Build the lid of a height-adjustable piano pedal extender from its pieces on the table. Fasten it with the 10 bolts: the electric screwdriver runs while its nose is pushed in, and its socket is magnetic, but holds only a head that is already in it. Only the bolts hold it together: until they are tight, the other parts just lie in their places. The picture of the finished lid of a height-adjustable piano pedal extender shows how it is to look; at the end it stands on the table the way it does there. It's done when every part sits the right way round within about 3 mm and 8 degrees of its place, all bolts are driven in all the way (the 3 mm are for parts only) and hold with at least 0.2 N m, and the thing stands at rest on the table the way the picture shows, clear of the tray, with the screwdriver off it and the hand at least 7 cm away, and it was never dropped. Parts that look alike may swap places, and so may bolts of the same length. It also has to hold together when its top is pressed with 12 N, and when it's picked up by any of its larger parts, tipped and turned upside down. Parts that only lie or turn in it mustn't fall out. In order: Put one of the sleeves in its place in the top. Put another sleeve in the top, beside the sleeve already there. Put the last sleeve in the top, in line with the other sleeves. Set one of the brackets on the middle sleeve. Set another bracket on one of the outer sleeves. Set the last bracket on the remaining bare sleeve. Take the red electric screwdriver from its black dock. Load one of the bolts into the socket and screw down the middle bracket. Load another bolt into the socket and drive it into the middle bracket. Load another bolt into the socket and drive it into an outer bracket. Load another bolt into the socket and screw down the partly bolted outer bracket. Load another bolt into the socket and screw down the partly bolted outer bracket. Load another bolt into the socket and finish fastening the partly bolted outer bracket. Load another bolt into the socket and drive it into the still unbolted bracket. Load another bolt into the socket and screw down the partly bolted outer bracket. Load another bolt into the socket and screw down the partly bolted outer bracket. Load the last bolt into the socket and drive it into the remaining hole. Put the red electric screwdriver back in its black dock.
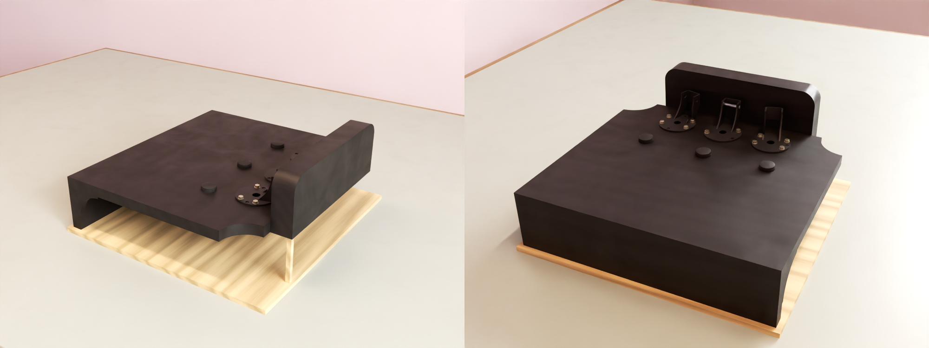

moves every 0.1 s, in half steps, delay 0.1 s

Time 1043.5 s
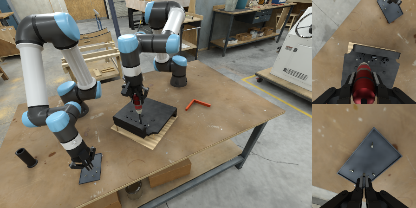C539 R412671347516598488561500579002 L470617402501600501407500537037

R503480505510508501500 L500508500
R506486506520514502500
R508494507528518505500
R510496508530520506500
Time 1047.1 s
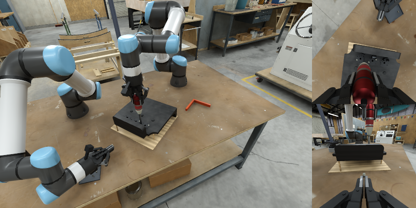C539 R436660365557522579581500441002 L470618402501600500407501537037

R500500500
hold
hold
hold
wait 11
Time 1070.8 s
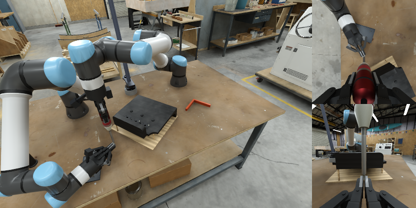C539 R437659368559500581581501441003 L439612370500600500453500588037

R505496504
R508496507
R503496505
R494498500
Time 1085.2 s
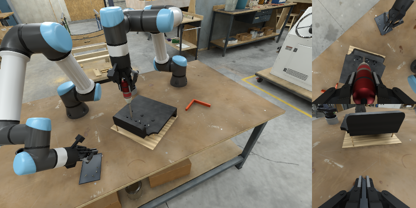C539 R412665364542572555578502438008 L464595399500600500405500530037

R480508485468500525500 L539548542501512498500
R483506482468502525500 L527544526500508500500
R486506479468502525500 L517544512
R487508477468500525500 L508542502
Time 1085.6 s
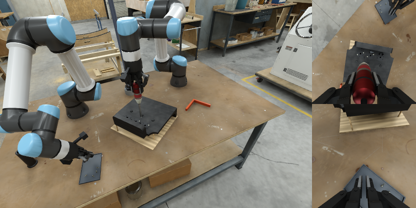C539 R408667360527589537577503436008 L472606407500600500407500537037

R490508473468500525500 L503538499
R492508468467500525500 L503530499
R494508467467500525500 L502516501
R497506463468500525500
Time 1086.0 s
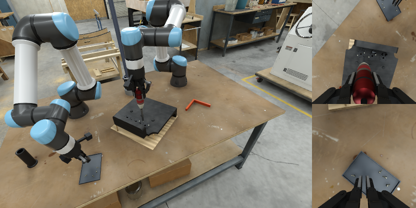C539 R405669354510598515576502435008 L473614407500600500407500537037

R498506461469502524500
R500508460469502524500
R502506463472500522500
R502506467475500519500
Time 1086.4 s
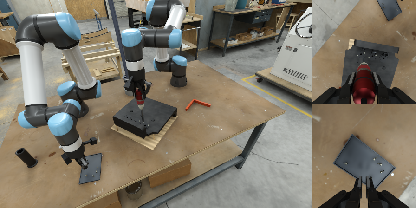C539 R405670345493599493575501434008 L473614407500600500407500537037

R502506475480500515500
R501504484488500511500
R501502492494500506500
hold
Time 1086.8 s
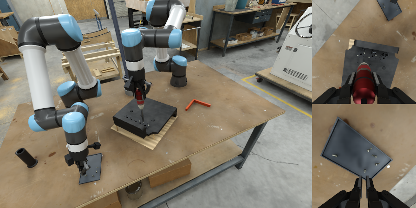C539 R405670340483597481575500434008 L473614407500600500407500537037

hold
hold
hold
hold
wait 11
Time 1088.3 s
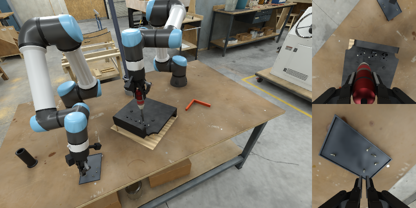C539 R405671340483597480575500434008 L473614407500600500407500537037

hold
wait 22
R500502500
R498508499
R497512497500502500500
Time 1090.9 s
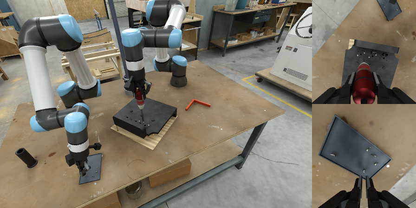C539 R405671340483597480575500434008 L473614407500600500407500537037

R497512497500504500500
R498510499500504500500
R498510499
R499508497500502500500
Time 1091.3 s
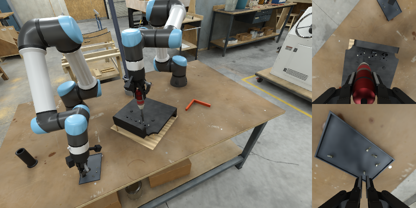C539 R404674340482597481573500432008 L473614407500600500407500537037

R499508497
R501506498
R500506500
R501504498
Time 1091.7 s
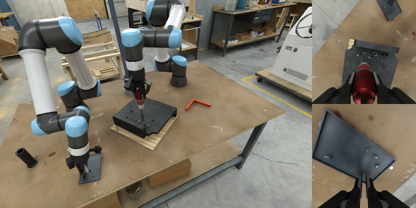C539 R404675340482597481573500432008 L473614407500600500407500537037

R501504498
R498502499
R498502499
R498504499
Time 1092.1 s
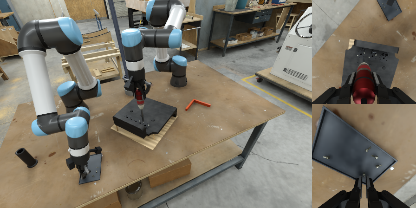C539 R404676339482597481573500432008 L473614407500600500407500537037

hold
R500502500
R500502500
R498504499
hold
R500500500
hold
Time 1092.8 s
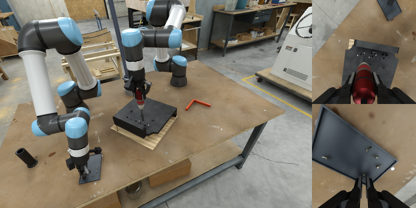C539 R404676339482597481573500432008 L473614407500600500407500537037

hold
hold
hold
hold
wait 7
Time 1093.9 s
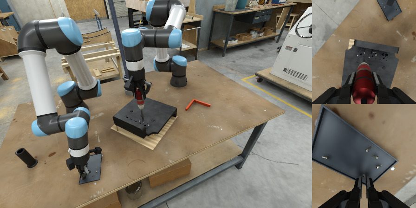C539 R404676339482597481573500432008 L473614407500600500407500537037

hold
hold
hold
hold
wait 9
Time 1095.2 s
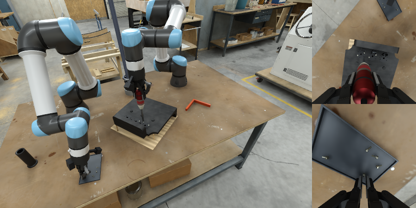C539 R404676339482597481573500432008 L473614407500600500407500537037

hold
hold
hold
hold
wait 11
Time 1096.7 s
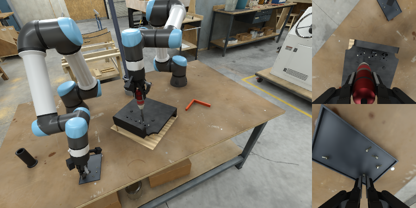C539 R404676339482597481573500432008 L473614407500600500407500537037

hold
R500500500503502499500
R500500500506502494500 L503498499
R501500498507500492500
L503500497
R500500500
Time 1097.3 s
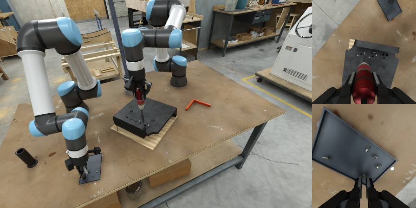C539 R404676339486598485573500431008 L473614407500600500407500537037

L501502498
L498500499
L498502499
L500502500
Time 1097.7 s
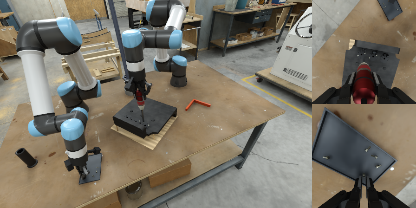C539 R404676339486598485573500431008 L473615406500600500407500537037

L502502501
L502500501
hold
hold
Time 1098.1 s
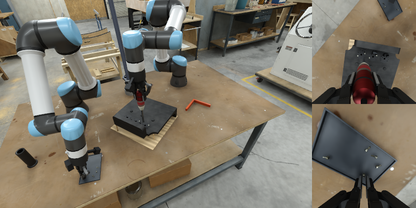C539 R404676339486598485573500431008 L473615406499600500407500537037

hold
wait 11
L500498500501500498500
hold
hold
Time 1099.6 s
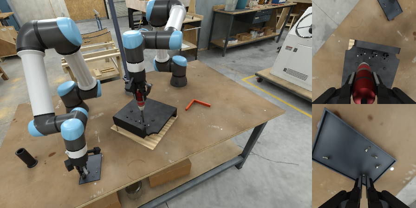C539 R404676339486598485573500431008 L473615406500600500407500537037

hold
hold
hold
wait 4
R500500500499500502500
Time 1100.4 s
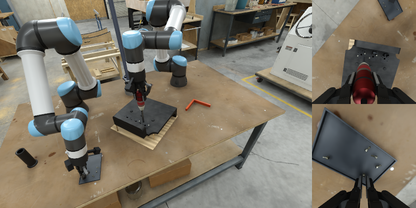C539 R404676339486598485573500431008 L473615406500600500407500537037

R499498502496500505500
R501498503494500504500
hold
hold
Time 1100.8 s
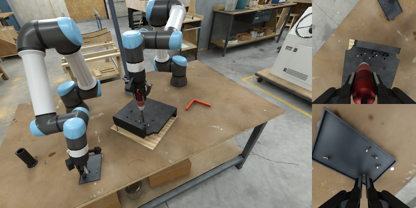C539 R404676339484597482573500431008 L473615406500600500407500537037

hold
hold
hold
hold
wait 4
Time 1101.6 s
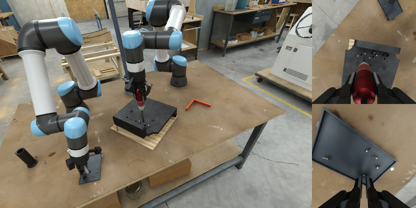C539 R404676339484597482573500431008 L473615406500600500407500537037

hold
hold
hold
hold
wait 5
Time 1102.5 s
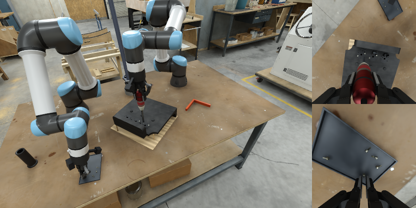C539 R404676339484597482573500431008 L473615406500600500407500537037

hold
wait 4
R500500500500500500492
L500500500
L500504500
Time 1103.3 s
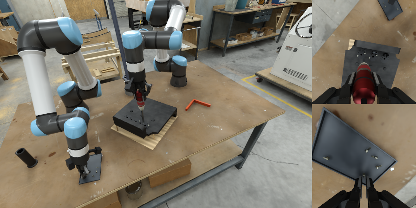C539 R404676339484597482573500431002 L473615406500600500407500537037

L500506500
L500506500
L500506500
R500500500500500500506 L501508503
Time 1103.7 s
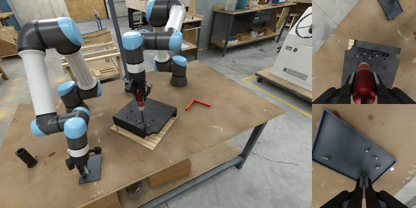C539 R404676339484597482573500431002 L473616406500600500407500537037

L501508503
L504508501
hold
hold
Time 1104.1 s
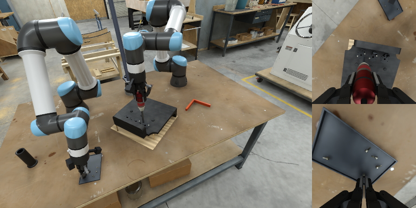C539 R404676339484597482573500431002 L474617406499600500407499537037

R501490503 L499508502
R503480505
R504474506 L497508501
R503478503
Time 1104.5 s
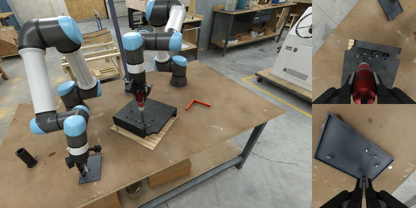C539 R405673340484597482573500431002 L473617406500600500407500537037

R502484501
L500508500
hold
L503506499
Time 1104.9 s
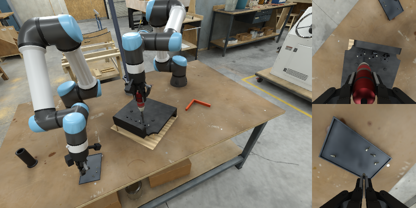C539 R405671340484597482573500431002 L473617406500600500407500537037

L502506501
L501508503
hold
hold
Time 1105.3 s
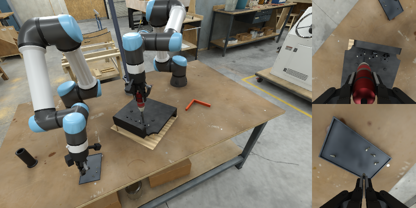C539 R405671340484597482573500431002 L473617406500600500407500537037

hold
hold
hold
hold
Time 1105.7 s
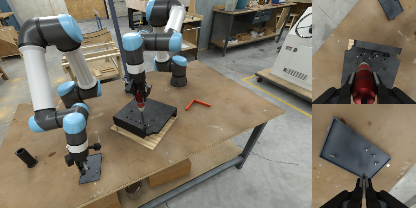C539 R405671340484597482573500431002 L473617406500600500407500537037

hold
hold
hold
hold
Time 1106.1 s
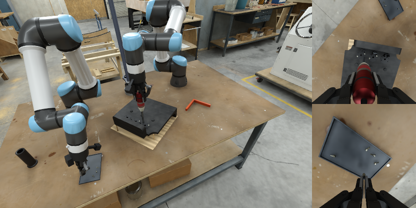C539 R405671340484597482573500431002 L473617406500600500407500537037

hold
hold
hold
hold
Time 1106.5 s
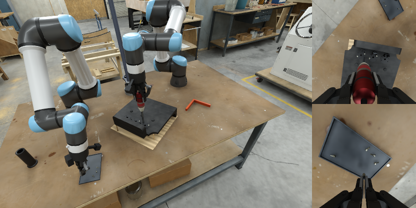C539 R405671340484597482573500431002 L473617406500600500407500537037

hold
hold
hold
hold
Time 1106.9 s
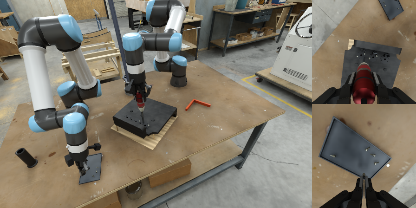C539 R405671340484597482573500431002 L473617406500600500407500537037

hold
hold
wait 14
R502492501502500501500
R503480503505500497500 L502508501
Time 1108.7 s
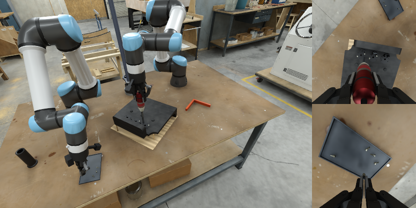C539 R405670340483597483573500431002 L473617406500600500407500537037

R508478507509500492500 L500508500
R516486509518498485500
R519496513526498479500
R519496513529498476500 L500508500
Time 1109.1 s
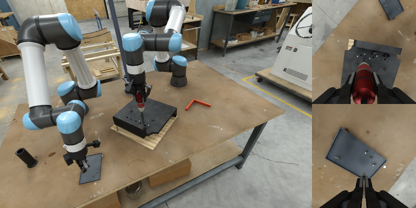C539 R408667342493600494573501432002 L473618406500600500407500537037

R518496514531498476500
R518496514532496475500
R520496515530498474500 L499508502
R521496513529498476500 L499508502
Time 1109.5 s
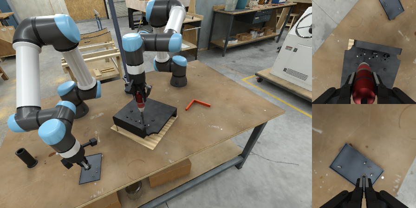C539 R412666346511598515575502434002 L473618406500600500407500537037

R521494513531498476500
R521494513532498475500
R521494513530498474500
R519494513530498474500
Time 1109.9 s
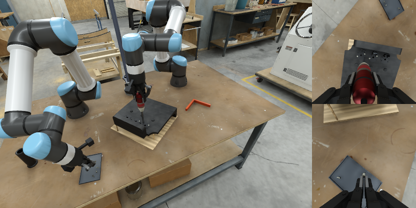C539 R417665349527590535576503435002 L473618406500600500407500537037

R519496513532496475500
R519496513531496476500
R519496513531498476500
R518496514532498475500
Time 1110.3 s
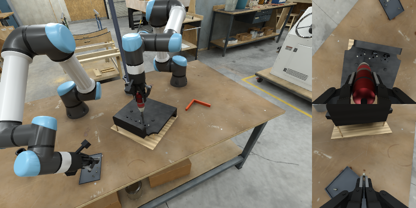C539 R421663351540574554578503438002 L473618406500600500407500537037

R518496514532498475500
R520496511529498476500
R522494511529498476500
R520492515532498475500
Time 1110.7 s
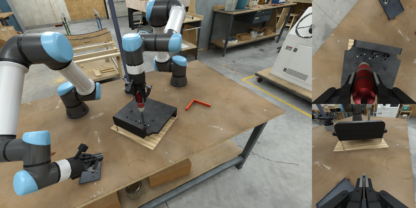C539 R425662354550553568580502440002 L473618406500600500407500537037

R520492515532498475500
R518494514529498476500
R522496522526498479500
R530498535520498483500
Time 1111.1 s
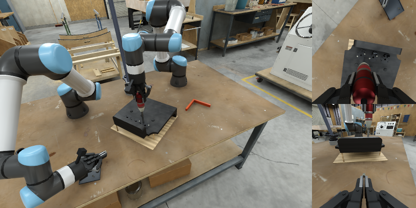C539 R430660358556529577581501441002 L473618406500600500407500537037

R529498539511498491500
R523498533
R515498520
R508498509
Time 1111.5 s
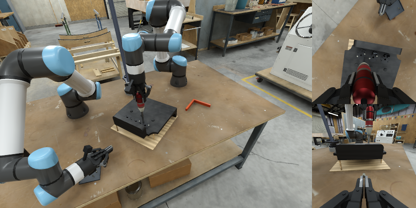C539 R435660365557523579581500442002 L473618406500600500407500537037

hold
hold
hold
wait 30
L499506502
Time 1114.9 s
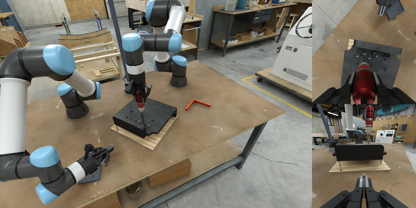C539 R435660365557523579581500442002 L473618406500600500407500537037

L499500502
L500494500
L500490500
L500486500
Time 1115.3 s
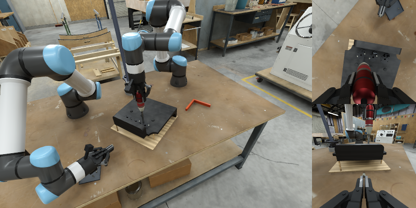C539 R435660365557523579581500442002 L473617406500600500407500537037

L499486502
L498492499
hold
hold
